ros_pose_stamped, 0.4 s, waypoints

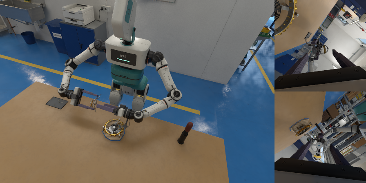R 454 -91 174, -1 100 -1, -70 0 71, 86. L 479 -13 196, 0 -100 -2, 71 -2 70, 108. Base. Camera 1040 366 954, -71 -18 -68, -32 95 7
right_pose: {position: {x: 0.4540, y: -0.0909, z: 0.1739}, orientation: {x: -0.273, y: 0.657, z: 0.651, w: 0.266}}
right_gripper: {position: 0.0865}
left_pose: {position: {x: 0.4793, y: -0.0127, z: 0.1957}, orientation: {x: 0.660, y: 0.275, z: -0.270, w: 0.645}}
left_gripper: {position: 0.1077}
base: {forward: 0.0000, left: 0.0000, turn_left: 0.000}

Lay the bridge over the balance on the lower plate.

right_pose: {position: {x: 0.4533, y: -0.0838, z: 0.1747}, orientation: {x: -0.271, y: 0.653, z: 0.655, w: 0.267}}
right_gripper: {position: 0.0806}
left_pose: {position: {x: 0.4792, y: -0.0284, z: 0.1954}, orientation: {x: 0.654, y: 0.271, z: -0.270, w: 0.653}}
